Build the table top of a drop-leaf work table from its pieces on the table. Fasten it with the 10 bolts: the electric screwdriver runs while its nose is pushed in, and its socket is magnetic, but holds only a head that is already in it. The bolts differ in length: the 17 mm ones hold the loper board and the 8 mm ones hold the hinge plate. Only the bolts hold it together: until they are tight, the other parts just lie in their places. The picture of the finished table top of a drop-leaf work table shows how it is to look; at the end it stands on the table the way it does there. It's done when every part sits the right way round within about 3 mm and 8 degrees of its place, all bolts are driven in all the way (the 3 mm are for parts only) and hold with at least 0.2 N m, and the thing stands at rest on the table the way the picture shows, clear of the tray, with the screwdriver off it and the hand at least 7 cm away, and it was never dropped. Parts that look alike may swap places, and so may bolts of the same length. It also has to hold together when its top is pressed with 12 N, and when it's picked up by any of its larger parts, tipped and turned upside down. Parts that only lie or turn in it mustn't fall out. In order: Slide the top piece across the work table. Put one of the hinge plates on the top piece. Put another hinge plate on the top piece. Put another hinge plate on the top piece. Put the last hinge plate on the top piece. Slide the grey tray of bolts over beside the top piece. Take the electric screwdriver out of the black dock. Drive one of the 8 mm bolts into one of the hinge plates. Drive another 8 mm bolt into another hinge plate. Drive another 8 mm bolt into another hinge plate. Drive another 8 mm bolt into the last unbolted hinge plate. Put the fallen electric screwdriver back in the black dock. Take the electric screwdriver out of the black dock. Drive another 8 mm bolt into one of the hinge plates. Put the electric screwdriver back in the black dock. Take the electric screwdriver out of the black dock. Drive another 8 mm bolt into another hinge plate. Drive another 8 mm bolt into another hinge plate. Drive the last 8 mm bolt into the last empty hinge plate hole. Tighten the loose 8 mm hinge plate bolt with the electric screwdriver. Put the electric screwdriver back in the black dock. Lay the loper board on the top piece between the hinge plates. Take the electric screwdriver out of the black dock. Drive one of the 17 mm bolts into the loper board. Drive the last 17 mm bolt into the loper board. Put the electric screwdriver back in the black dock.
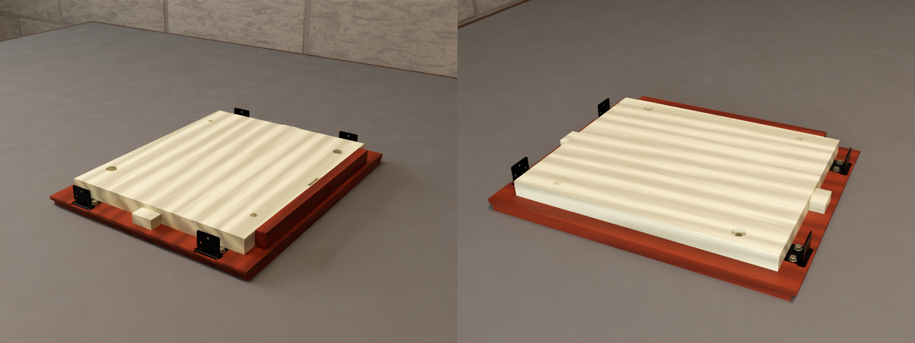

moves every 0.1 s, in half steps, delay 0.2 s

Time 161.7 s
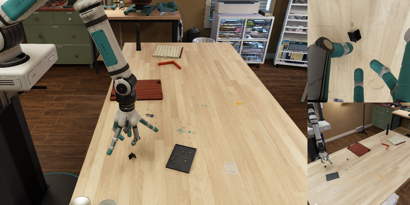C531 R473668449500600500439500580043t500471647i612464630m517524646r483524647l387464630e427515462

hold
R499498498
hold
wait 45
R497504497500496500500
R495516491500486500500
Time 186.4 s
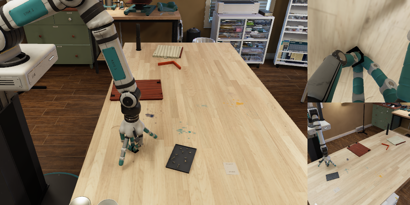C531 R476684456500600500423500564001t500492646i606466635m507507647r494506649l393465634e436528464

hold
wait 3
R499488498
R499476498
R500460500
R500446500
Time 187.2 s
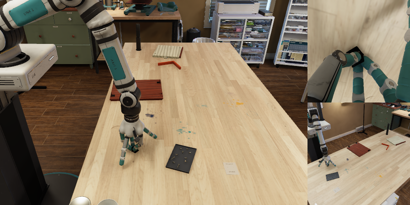C531 R476683456500600500423500564001t500492646i602467638m507507647r494506649l393465635e435527464

R500446500
R497458500
R497474500
hold
hold
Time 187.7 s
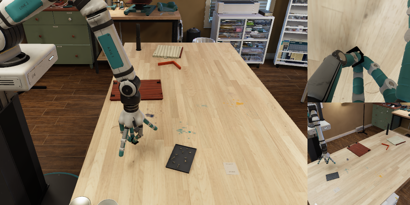C531 R476672456500600500423500564001t500492646i602467638m507507647r494506649l393465635e430518465

hold
hold
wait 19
B500504500
B502515500
B503530499
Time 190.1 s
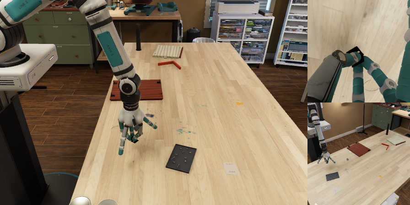C531 R476670456500600500423500564001t500492646i602467638m507507647r494506649l393465635e430517465

R500498506500500500500 B504540499
B504541499
B504533500
B502517500
hold
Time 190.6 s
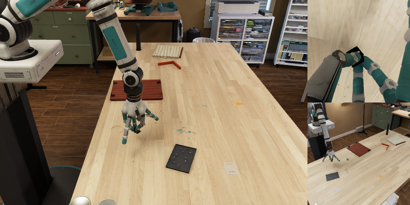C531 R478670474500600500423500564001t500492646i602467638m507507647r494506649l393465635e432517481

hold
hold
hold
hold
hold
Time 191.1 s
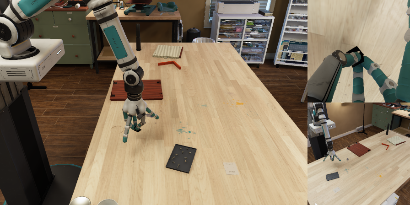C531 R478670475500600500423500564001t500492646i602467638m507507647r494506649l393465635e432517484

hold
hold
hold
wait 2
R501498507500504500500
R507498523500516500500
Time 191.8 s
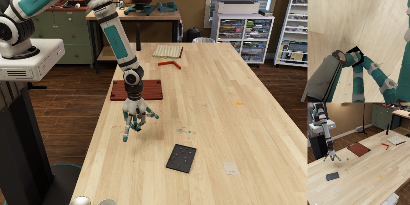C531 R478670475500600500423500564001t500492646i602467638m507507647r494506649l393465635e432517485

R513496545500532500500
R521494567500546500500
R526494581500556500500
R528494590500562500500
R529494594500566500500
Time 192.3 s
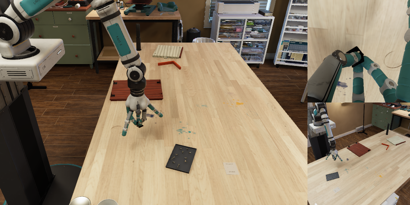C531 R482670485500600500439500579001t500492646i602467638m507507647r494506649l393465635e433518490

R530494596502568499500
R530492596502568499500
R529492594502566499500
R529494594500566500500
R529494594500568500500
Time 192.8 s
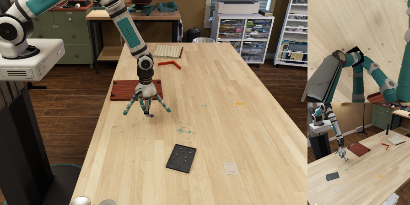C531 R490669510500600499496501600001t500492646i602467638m507507647r494506649l393465635e435520506

R529494594502568499500
R529494594502566499500
R532494594503566500500
R532494594502568499500
R531494593502568499500
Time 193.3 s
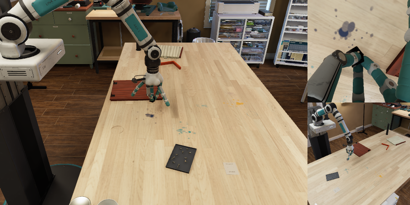C531 R499668537500600499556501583001t500492646i602467638m507507647r494506649l393465635e436526520

R528494593502566499500
R528494590502564499500
R527494585502560499500
R521496572502552499500
R515502551500538500500
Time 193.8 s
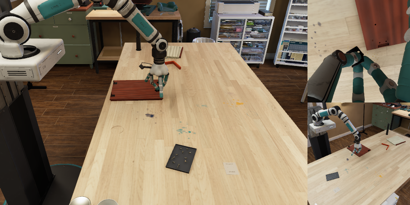C531 R506667560500600499592501539001t500492646i602467638m507507647r494506649l393465635e437536533

R508508530501524502500
R502510511503512500500
R500508503
hold
hold
